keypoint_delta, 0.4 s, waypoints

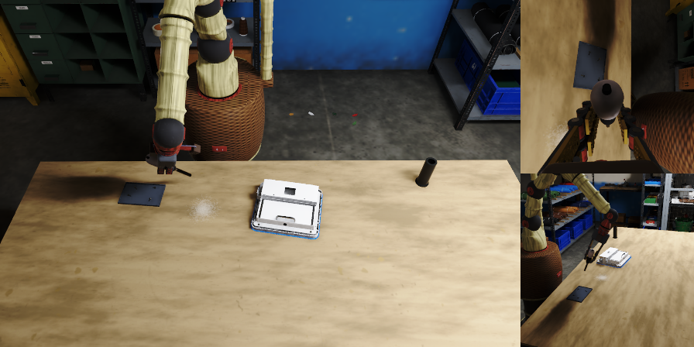R -304 950 877, -26 88 41, -7 -43 90, 29. Base. Camera 1893, 0 75 66, 100 0 0

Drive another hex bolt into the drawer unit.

R433497525464472531484503478
